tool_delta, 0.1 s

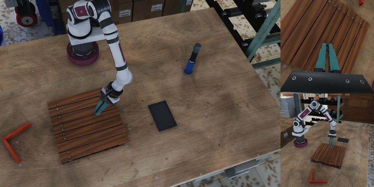R -102 1130 591, -48 85 -23, -68 -19 71, 6. Camera 1210, 7 85 52, 100 -8 0

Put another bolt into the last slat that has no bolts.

R518543519490479514494
